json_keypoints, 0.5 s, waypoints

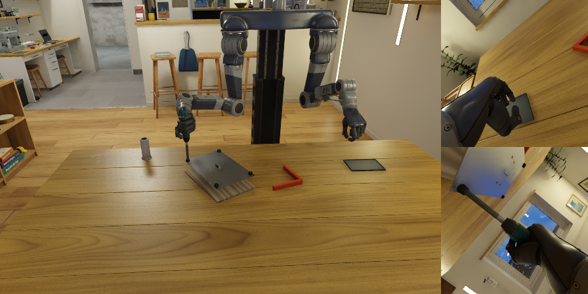R 497 -472 214, 82 -56 -10, 55 83 -13, 0, tips 35 64 103, 20 39 68, 6 37 67, -9 33 62, -22 32 59. L 403 261 114, 0 -1 -100, -99 -15 0, 2, tips 17 -34 106, 18 -59 108, 6 -43 74, -10 -40 66, -21 -39 59. Base. Camera 1568 -333 677, -90 3 -44, 4 100 -2
{"right": {"points": [398.4, -404.3, 225.2, 491.5, -480.0, 214.8, 502.4, -463.5, 212.2], "thumb": [34.8, 64.1, 102.5], "index": [20.0, 38.5, 67.5], "middle": [5.6, 37.2, 67.3], "ring": [-8.7, 33.4, 62.3], "little": [-22.0, 31.9, 59.2]}, "left": {"points": [403.2, 261.6, 233.5, 392.2, 259.3, 113.6, 414.0, 262.5, 113.5], "thumb": [17.5, -34.3, 106.3], "index": [18.2, -59.3, 107.6], "middle": [6.3, -43.3, 74.0], "ring": [-10.1, -40.4, 65.6], "little": [-21.5, -39.3, 59.3]}, "base": [0.0, 0.0, 0.000]}

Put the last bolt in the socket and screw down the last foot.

{"right": {"points": [396.2, -402.7, 218.2, 489.3, -478.4, 208.8, 500.3, -461.9, 206.2], "thumb": [34.4, 65.1, 101.9], "index": [21.1, 44.3, 58.3], "middle": [5.2, 43.2, 57.5], "ring": [-9.4, 43.3, 54.3], "little": [-22.1, 40.0, 48.2]}, "left": {"points": [403.3, 262.1, 233.4, 392.2, 259.7, 113.4, 414.2, 262.9, 113.4], "thumb": [18.0, -34.7, 106.7], "index": [18.1, -59.4, 107.7], "middle": [6.2, -43.4, 73.7], "ring": [-10.2, -40.6, 65.5], "little": [-21.2, -39.5, 59.2]}, "base": [-0.5, 0.6, 0.000]}
